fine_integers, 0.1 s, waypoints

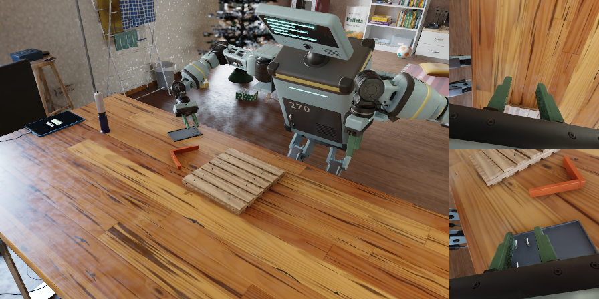R 316 -500 46, 37 73 -58, 90 -45 1, 34. L 432 279 267, -1 0 -100, 100 -4 -1, 41. Base. Camera 1392 498 818, -68 -51 -53, -60 80 1
31635,-50008,4592,-20650,-12848,-10757,3416,43185,27940,26687,-22634,-21778,119,4150,0,0,0

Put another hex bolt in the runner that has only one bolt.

31636,-50009,4492,-20653,-12847,-10750,1216,43141,27893,26648,-22702,-21826,257,4150,57,-39,1
